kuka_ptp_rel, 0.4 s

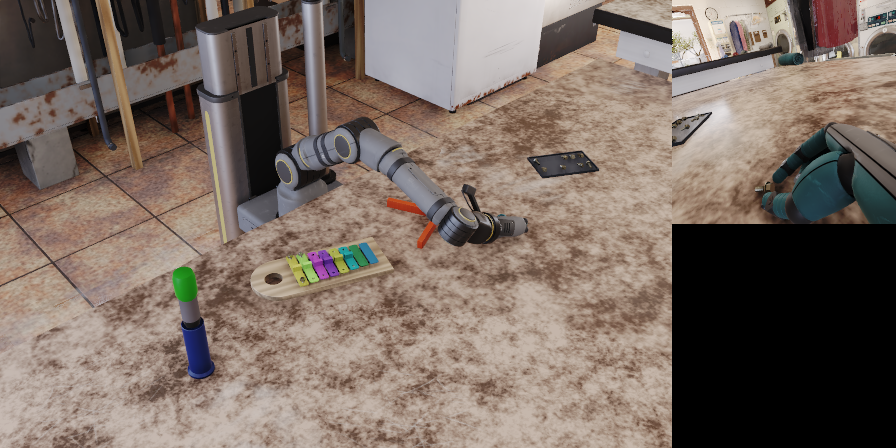R joints 0 47 -2 63 69 77 -37, 571 191 12, -48 69 -54, 82 57 1, 4, tips 11 27 104, 13 51 105, 5 37 62. Torso joints 260. Base. Camera 1343 -957 967, -63 52 -58, 66 75 -3

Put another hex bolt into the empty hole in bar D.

PTP_REL {A1 -0.32, A2 -0.48, A3 0.18, A4 0.94, A5 0.07, A6 -0.59, A7 -0.26}
GRIP(5.5)
SET_thumb({thumb_x 1.4, thumb_y -0.2, thumb_z 1.3})
